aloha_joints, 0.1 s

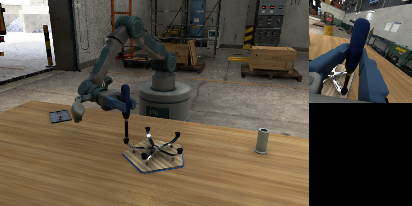R joints 14 52 85 102 79 42, 769 63 963, 50 87 0, 87 -50 0, 28. Torso joints 72. Base. Camera 1503 407 1265, -90 -28 -34, -31 95 1
[0.244, 0.915, 1.478, 1.779, 1.379, 0.729, 0.31, 0.072, 0.000, 0.000, 0.000]

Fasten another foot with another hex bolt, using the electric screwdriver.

[0.248, 0.916, 1.471, 1.774, 1.381, 0.736, 0.00, 0.073, 0.000, 0.000, 0.000]
